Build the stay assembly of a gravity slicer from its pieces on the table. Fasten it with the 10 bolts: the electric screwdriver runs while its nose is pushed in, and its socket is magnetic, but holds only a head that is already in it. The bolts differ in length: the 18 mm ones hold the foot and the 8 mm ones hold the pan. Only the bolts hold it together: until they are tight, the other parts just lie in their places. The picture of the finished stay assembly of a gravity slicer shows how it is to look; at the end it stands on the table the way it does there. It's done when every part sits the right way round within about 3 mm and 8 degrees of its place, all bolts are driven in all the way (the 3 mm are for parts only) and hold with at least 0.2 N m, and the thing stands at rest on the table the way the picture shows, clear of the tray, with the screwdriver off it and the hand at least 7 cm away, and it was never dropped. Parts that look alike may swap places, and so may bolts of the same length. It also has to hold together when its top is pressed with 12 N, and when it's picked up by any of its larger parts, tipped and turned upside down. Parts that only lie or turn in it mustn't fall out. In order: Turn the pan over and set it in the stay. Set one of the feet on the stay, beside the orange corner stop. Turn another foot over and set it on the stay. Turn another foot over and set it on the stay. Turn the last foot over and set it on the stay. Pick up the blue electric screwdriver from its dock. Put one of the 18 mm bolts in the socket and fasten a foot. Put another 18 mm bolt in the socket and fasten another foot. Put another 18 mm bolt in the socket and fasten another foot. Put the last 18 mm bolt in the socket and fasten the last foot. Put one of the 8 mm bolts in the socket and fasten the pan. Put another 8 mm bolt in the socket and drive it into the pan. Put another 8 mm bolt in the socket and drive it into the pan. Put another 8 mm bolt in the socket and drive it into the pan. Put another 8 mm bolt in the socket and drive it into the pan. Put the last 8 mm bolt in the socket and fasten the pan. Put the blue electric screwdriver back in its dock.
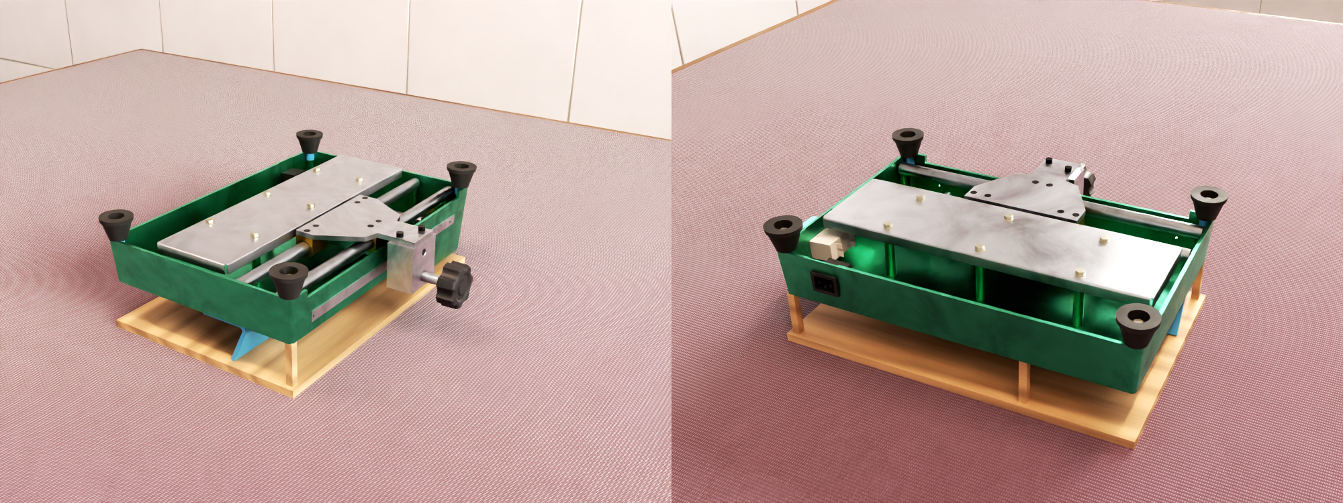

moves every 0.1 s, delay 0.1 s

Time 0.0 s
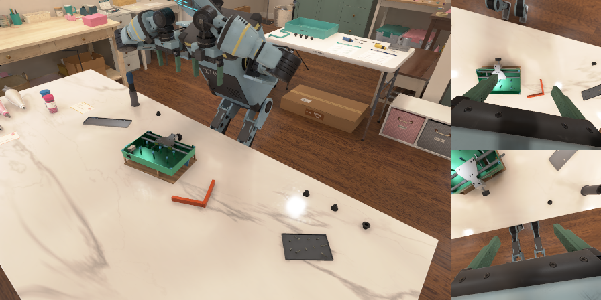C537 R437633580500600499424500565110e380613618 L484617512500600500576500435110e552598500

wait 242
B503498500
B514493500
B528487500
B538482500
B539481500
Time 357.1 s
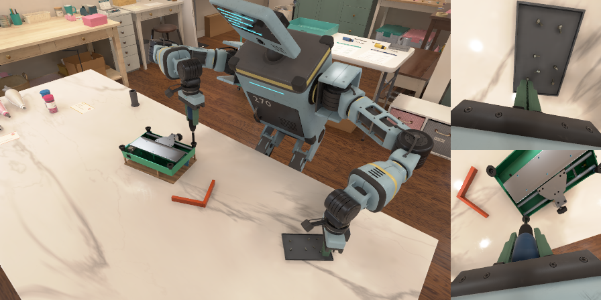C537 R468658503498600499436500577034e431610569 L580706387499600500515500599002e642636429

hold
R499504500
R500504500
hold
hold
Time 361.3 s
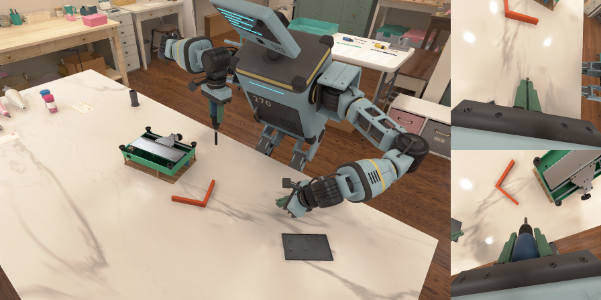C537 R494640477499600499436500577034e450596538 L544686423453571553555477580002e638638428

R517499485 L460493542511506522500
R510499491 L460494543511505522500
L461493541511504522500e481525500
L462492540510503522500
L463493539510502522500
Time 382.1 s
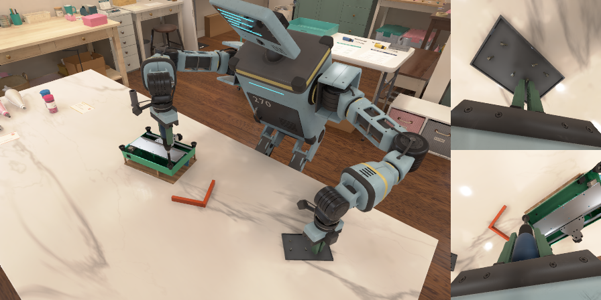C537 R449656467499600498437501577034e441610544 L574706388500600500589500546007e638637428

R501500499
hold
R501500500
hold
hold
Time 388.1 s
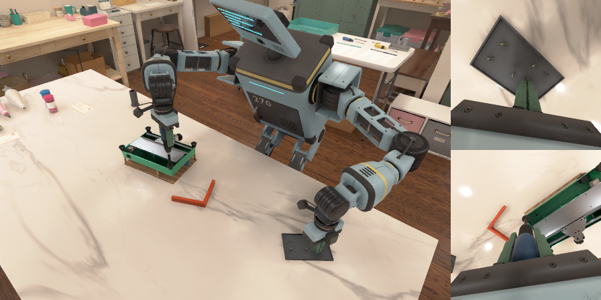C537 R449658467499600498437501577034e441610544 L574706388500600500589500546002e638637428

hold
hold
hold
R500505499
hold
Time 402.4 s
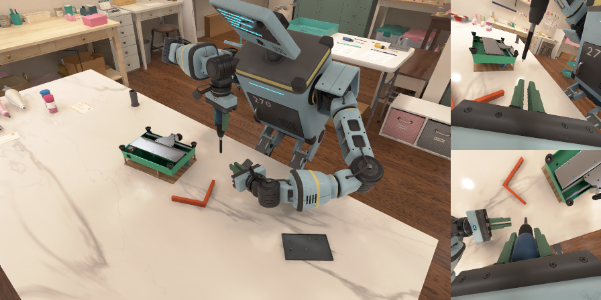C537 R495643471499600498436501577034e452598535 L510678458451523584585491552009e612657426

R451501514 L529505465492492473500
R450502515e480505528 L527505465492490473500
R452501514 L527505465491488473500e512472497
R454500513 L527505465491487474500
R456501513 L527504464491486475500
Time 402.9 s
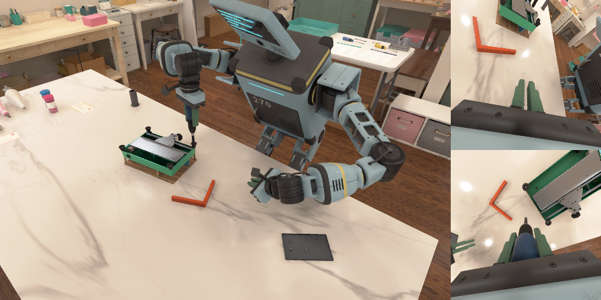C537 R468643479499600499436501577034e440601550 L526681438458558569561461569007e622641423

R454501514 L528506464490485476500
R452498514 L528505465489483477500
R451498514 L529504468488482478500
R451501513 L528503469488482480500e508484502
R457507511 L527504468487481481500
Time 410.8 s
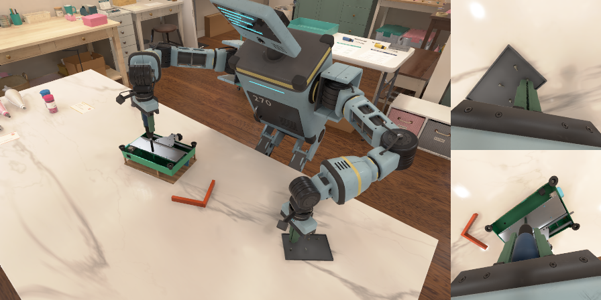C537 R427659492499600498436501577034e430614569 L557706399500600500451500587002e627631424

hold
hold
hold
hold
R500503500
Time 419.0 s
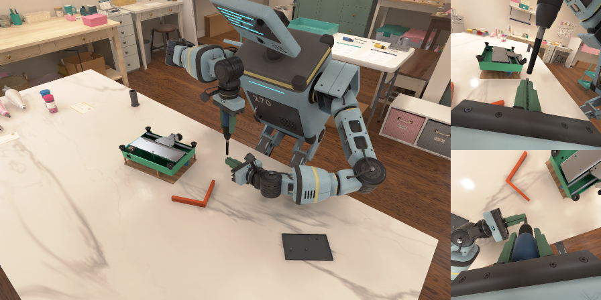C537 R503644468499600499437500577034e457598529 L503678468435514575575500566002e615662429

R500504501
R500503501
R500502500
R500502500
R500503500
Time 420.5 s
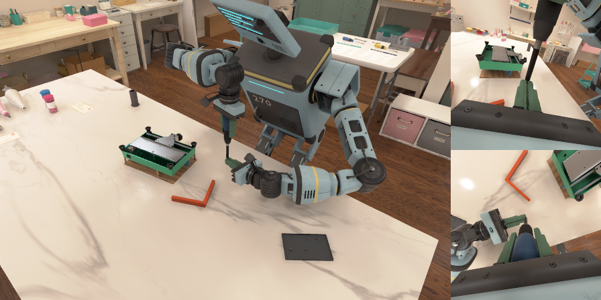C537 R503648468499600499437500577034e456600529 L503679468435514574575500566002e615662429

hold
hold
R500501501
R500500500
R500498500
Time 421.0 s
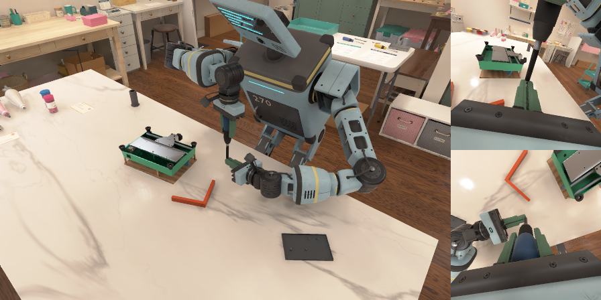C537 R503648468499600499437500577034e456601529 L503679468435514575575500566002e615662429

R500498499
hold
R500500500
hold
hold
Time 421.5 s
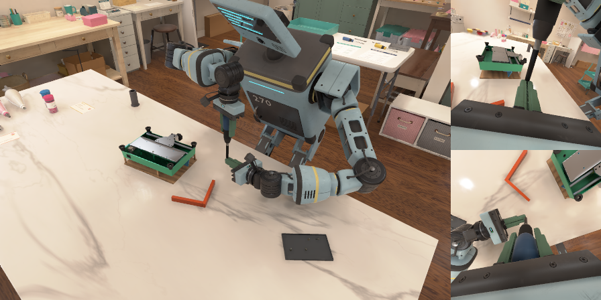C537 R503648468499600499437500577034e457600529 L503678468435514575575500566001e615662429

hold
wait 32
L500500500500500500514
hold
hold
hold
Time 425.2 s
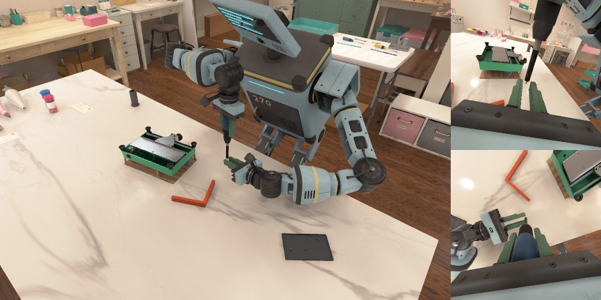C537 R503648468499600499437500577034e456600529 L503678468435514575575500566015e615662429

hold
R499495500 L503500497
R497490502 L506499493
R490487506 L512499485500499497503
R482486510e489492515 L518499477500498493495
R470489515 L522500471501497485500
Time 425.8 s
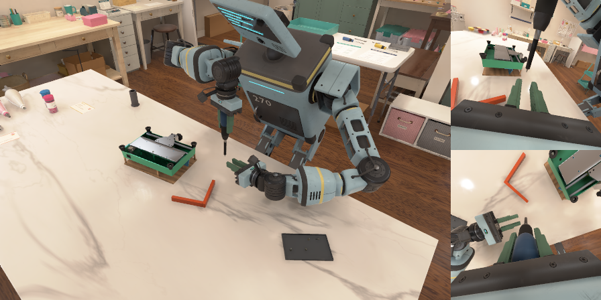C537 R500644470499600499437500577034e455599531 L507678463435516574575497567018e618661429

R459494520 L524503467502495477500
R455499522 L522504467503493473500
R456501521 L521503468502491472500
R457501520e480504531 L522503468501490472500e509470495
R457501520 L524504467501489473500
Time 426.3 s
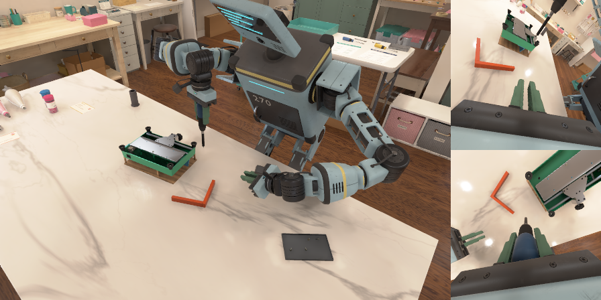C537 R478642481499600499437500577034e443600546 L519679446439542567557465575010e627647426

R457501520 L524505468501488474503
R456502519500499500500 L523505469501487474503
R456503519 L521504470500486475496
R455503519e489506529 L520502469499484475500
R457503519 L520503469498483476500
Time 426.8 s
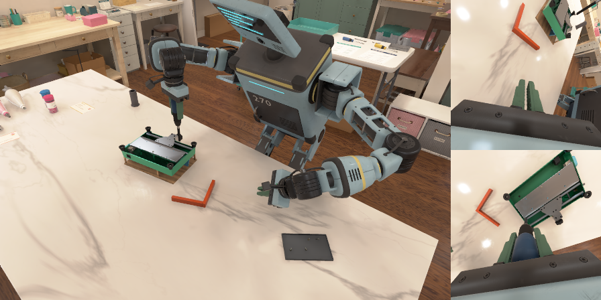C537 R454644492499600499436501577034e434605563 L532682428451569553514446583006e630635425

R458503520 L520504469497482477500
R464508518 L521504470496481478500
R472512513 L522502470495480480500e500485500
R482513509 L522503470495479480500
R491511505 L520504470494479481500
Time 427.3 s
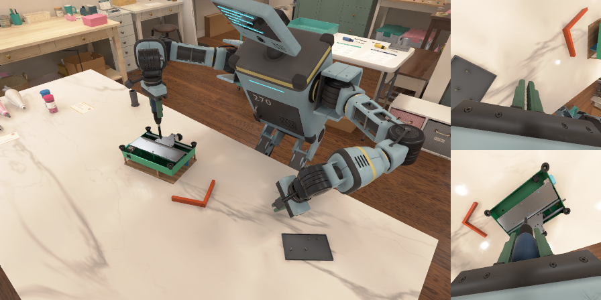C537 R434648501499600499436500577034e430609576 L543683411468589533462456581006e630628424

R497507502 L519506471493479482500
L517504471492478483500
L514515475491478484500
L511528478490478486500
L509534484491481489500
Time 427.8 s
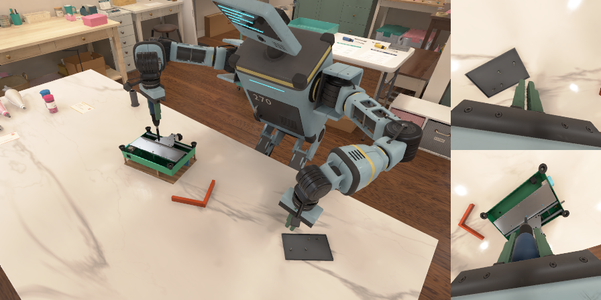C537 R433651502499600499436500577034e429610578 L552689396490599510422486561006e627624423

L507533488492485491500e490504497
Re500500500 L504525493495491495500
R500499501 L501515498e496504499
Re501495501 L499506499
hold
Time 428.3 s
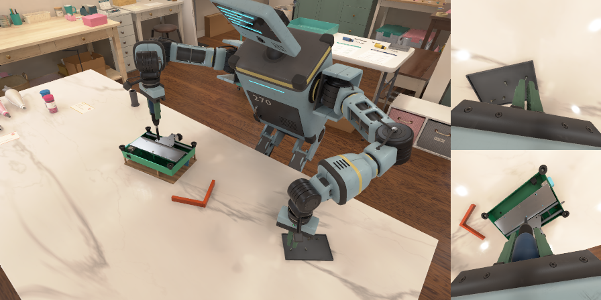C537 R433651502499600499436500577034e429611578 L554703392500600500411500545006e622625422

hold
hold
hold
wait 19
R500501500
R500503499 L500502500
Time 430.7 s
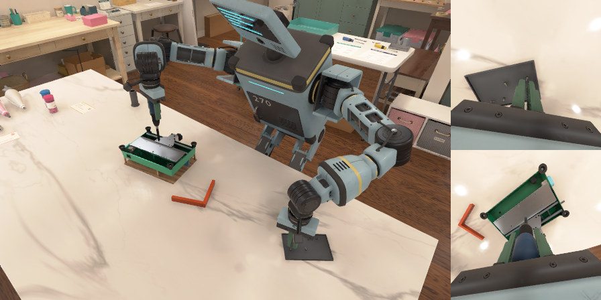C537 R433651502499600499436500577034e429610578 L554703392500600500411500545006e622627422

R501506500 L500504501500499500500
R502509501 L500506501
R501510502 L500506500500499500500
R500508501 L500505500
R500506500 L500504501
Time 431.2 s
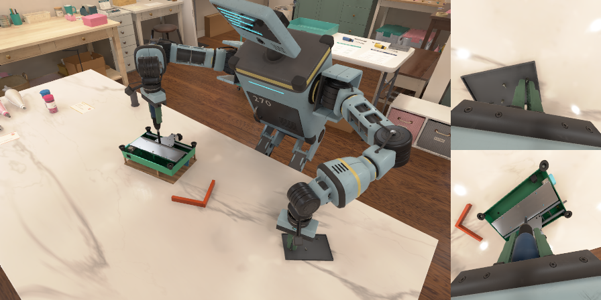C537 R433656502499600499436500577034e429612578 L554705392500600500410500544006e622628422

R500504500 L500503501
R500503500 L500502500
R500504500 L500502500
R500504499
R499504499
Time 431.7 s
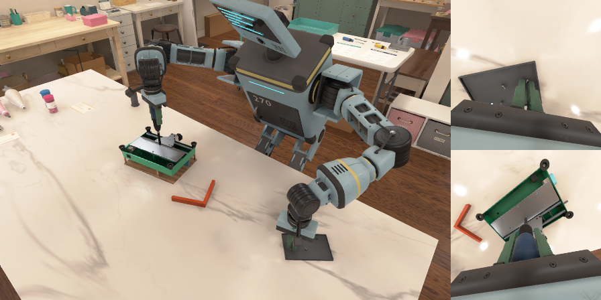C537 R433657502499600499436500577034e429613578 L554706392500600500410500544007e621628422

hold
hold
hold
hold
hold
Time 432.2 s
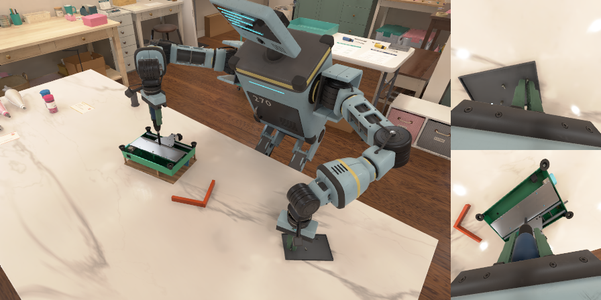C537 R433657502499600499436500577034e429613578 L554706392500600500410500544006e621628422

hold
hold
hold
R501497500
R501494500
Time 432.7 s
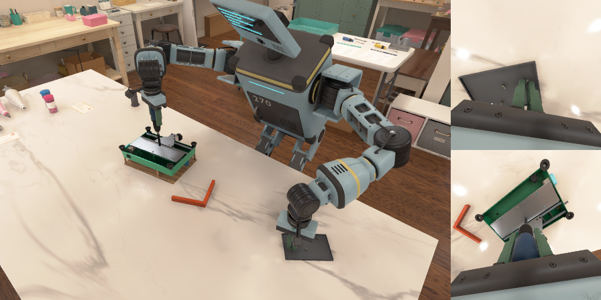C537 R433658502498600499436500577034e429613578 L554706392500600500410500544007e621628422

R500494500
hold
hold
R499500499
R499501499
R500502499
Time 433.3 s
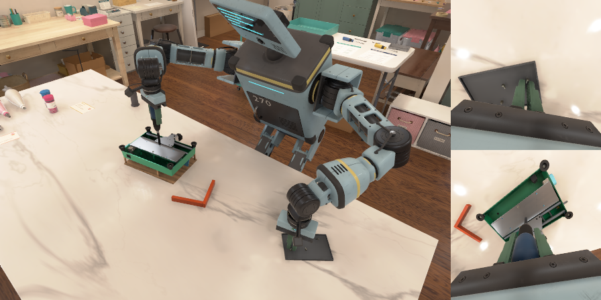C537 R433657502499600499436500577034e429613578 L554706392500600500410500544007e621628422

R500501500
R500501500
R500500500
hold
hold
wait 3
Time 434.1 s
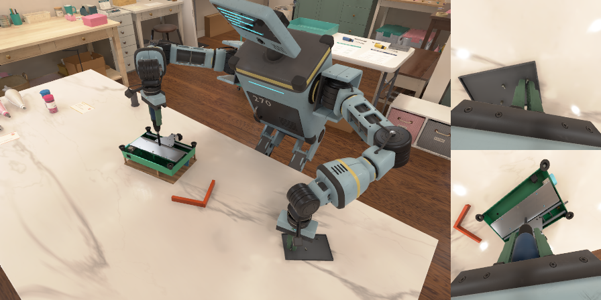C537 R433658502499600499436500577034e429613578 L554706392500600500410500544007e621628422

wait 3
R500500499
hold
R500500500
R500500500
hold
R500500500
R500500499
R501500499
hold
R501500500
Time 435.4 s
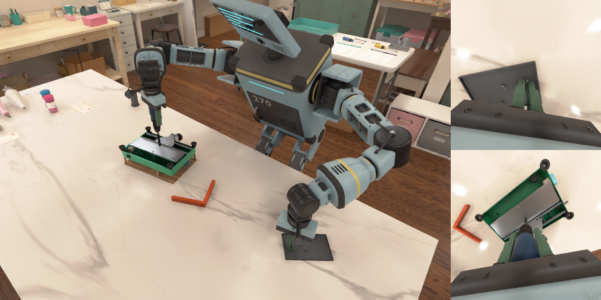C537 R433658501499600499436500577034e429614578 L554706392500600500410500544007e621628422

R501500501
R500500501
R499499501
hold
R499500500
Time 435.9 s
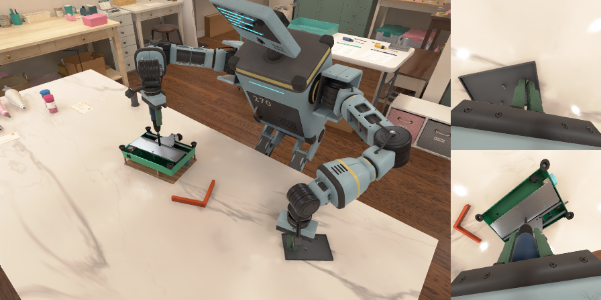C537 R433658502499600498436500577034e429614579 L554706392500600500410500544007e621628422

R499500499
R500500499
R501500500
R501501500
hold
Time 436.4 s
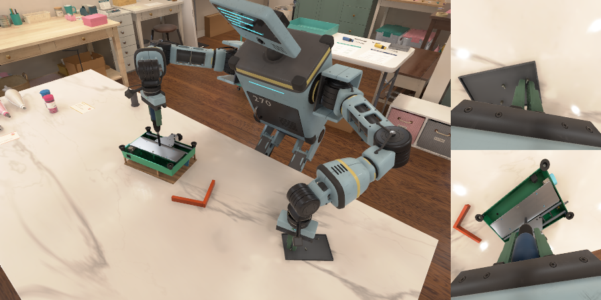C537 R433658502499600499436500577034e429614578 L554706392500600500410500544007e621628422

hold
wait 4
L500502500500500500494
hold
hold
hold
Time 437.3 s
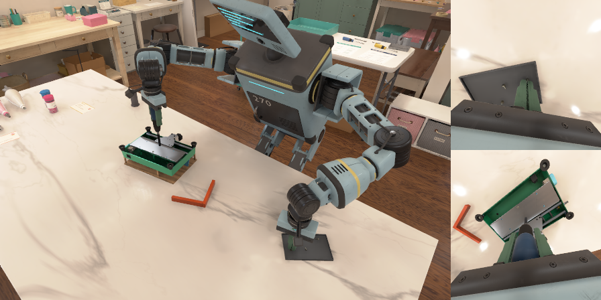C537 R433658502498600499436500577034e429614578 L554706392500600500410500544002e622628422

hold
hold
R501503499
hold
R500504500
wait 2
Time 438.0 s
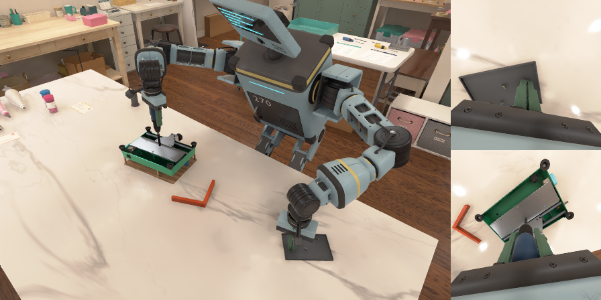C537 R433658502498600499436500577034e429614578 L554706392500600500410500544002e621628422

R500503500
hold
hold
R500504500
hold
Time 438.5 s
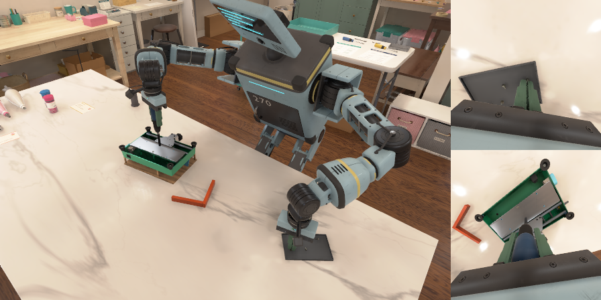C537 R433659502498600498436500577034e429614578 L554706392500600500410500544002e621628422

R500504500
hold
R500504500
hold
hold
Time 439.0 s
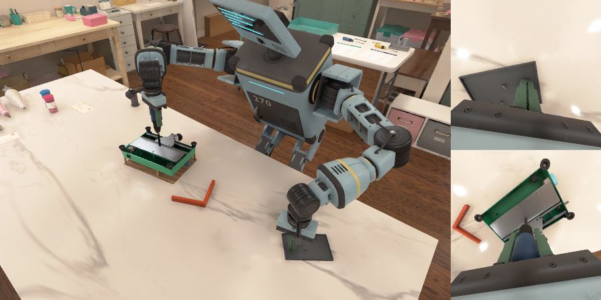C537 R433659502498600498436500577034e428614579 L554706392500600500410500544002e621628422

hold
hold
hold
hold
hold
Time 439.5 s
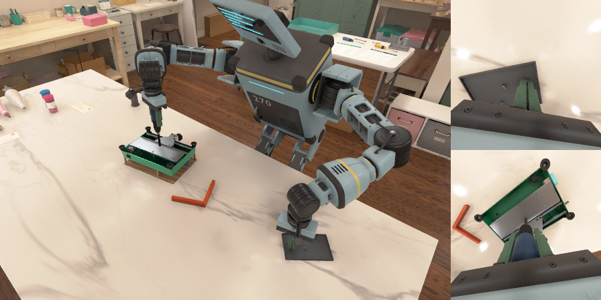C537 R433659502498600498436500577034e428614579 L554706392500600500410500544002e621628422

hold
hold
R499504499
R500504499
hold
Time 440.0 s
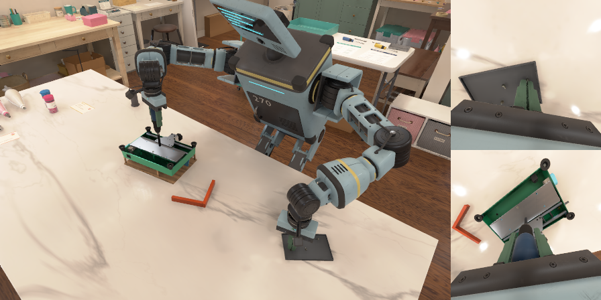C537 R433659502498600499436500577034e428614578 L554706392500600500410500544002e621628422

hold
hold
hold
hold
hold
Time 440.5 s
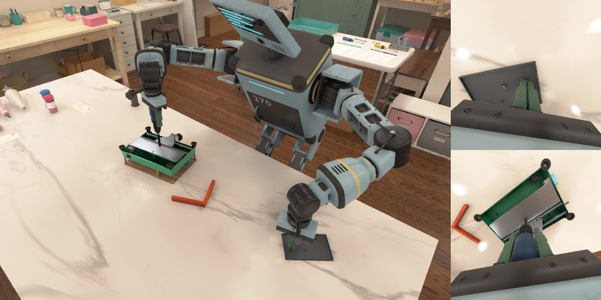C537 R433659502498600499435500576034e428614578 L554706392500600500410500544002e621628422

R500504499
hold
hold
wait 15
R500502500 L500500500
R499497499 L500494501
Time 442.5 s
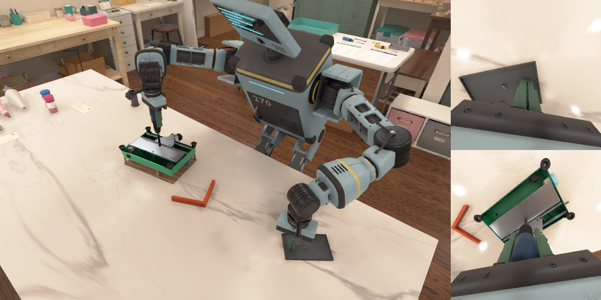C537 R433659502498600499436500577034e428614578 L554706392500600500410500544002e621628422

R499489499 L500485501501501500500
R500478500 L501473500502504502500
R503465500e503483498 L500468503504508505500
R509460497 L495473512508516509500
R518463491 L488481520510522513500
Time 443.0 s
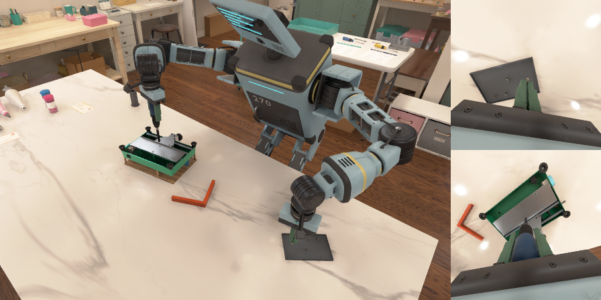C537 R433651502499600499436500577034e429611577 L554696393496600503413495550002e625625423

R532480485 L485490527510523515500
R543492480e508489476 L481492530509523516500
R545498477 L481494532508523517500
R543499477 L481495532507522519500
R544500479 L480495531506522520500
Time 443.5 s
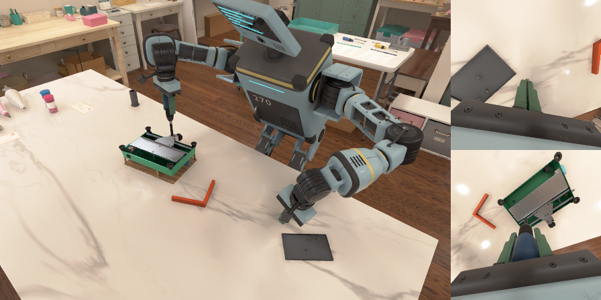C537 R451641493498600499436500577034e433603566 L546689407475593526447464577002e629627424

R545501480e514492472 L480495531505521521500
R545499479 L480494533504520522500e503509501
R545497479 L481494532503519522500
R545497479 L478493532503519524500
R543499480 L478494532502517525500
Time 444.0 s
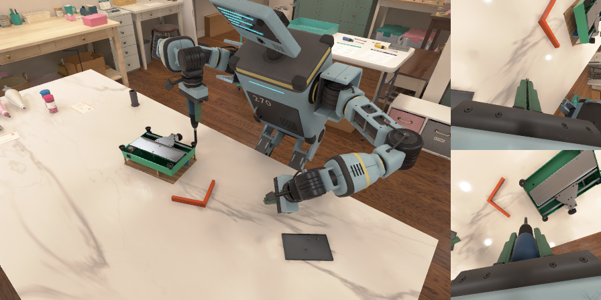C537 R476640481499600499436500577034e442599549 L535686425456576547499447585002e631632425

R542498481 L478493532501515525500
R541498482 L478494532500515526500
R536498484 L478495533500514527500
R528499487e519494483 L478495533499512527500
R518499492 L479494533499511528500
